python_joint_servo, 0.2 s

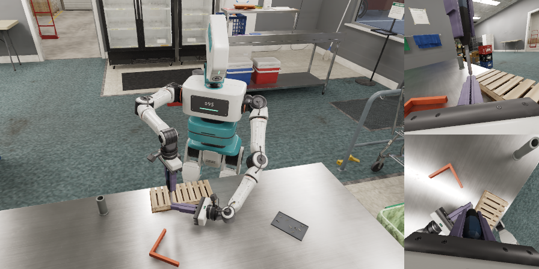R joints 100 8 -96 56 -79 92 89, 570 -51 199, 0 0 -100, -64 -76 0, 30. L joints 53 13 -62 35 -35 69 -108, 571 -41 70, 0 -99 -12, -100 0 0, 2. Torso joints 325. Base. Camera 1360 302 1035, -80 -22 -55, -28 96 3
right.servo_j([1.751, 0.135, -1.671, 0.985, -1.379, 1.607, 1.546])
right.gripper.move(0.030)
left.servo_j([0.931, 0.222, -1.090, 0.605, -0.617, 1.211, -1.888])
left.gripper.move(0.002)
torso.move(0.325)
base.move(0.000, 0.000, 0.000)

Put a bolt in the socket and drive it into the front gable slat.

right.servo_j([1.751, 0.135, -1.671, 0.987, -1.379, 1.606, 1.547])
right.gripper.move(0.000)
left.servo_j([0.931, 0.223, -1.089, 0.609, -0.616, 1.210, -1.887])
left.gripper.move(0.000)
